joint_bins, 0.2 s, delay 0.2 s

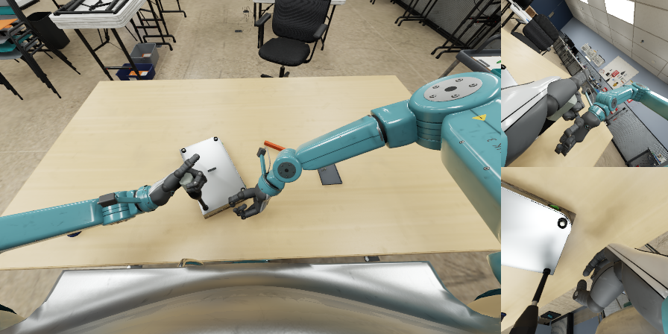R joints 90 21 -125 107 111 -26 151, 301 54 864, -21 94 -28, -26 -33 -91, 4, tips 18 33 106, 18 60 108, 7 44 74. L joints 40 68 -83 118 23 32 114, 311 96 987, -33 -94 6, -94 34 1, 0, tips 67 -94 80, 22 -39 75, 5 -36 73. Torso joints 326. Base. Head -1 58. Camera 130 -2 1368, 53 -1 -84, -2 -100 0

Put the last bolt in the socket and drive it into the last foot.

128 128 128 128 128 128 128 11 128 128 128 128 128 128 128 128 128 109 127 151 128 112 125 142 0 128 128 128 128 128 128 128 128 128 127 128 128 128 128 128
